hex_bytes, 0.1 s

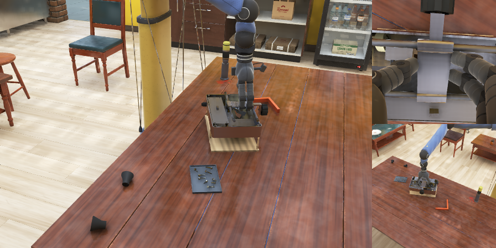R 234 625 1305, 5 100 -1, 4 -1 -100, 43, tips 0 -33 176, 15 32 178, -15 32 178. Base. Camera 757, 0 48 87, 100 -1 0

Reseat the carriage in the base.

8057FD809800800800D18800800800800800800800800800800800800
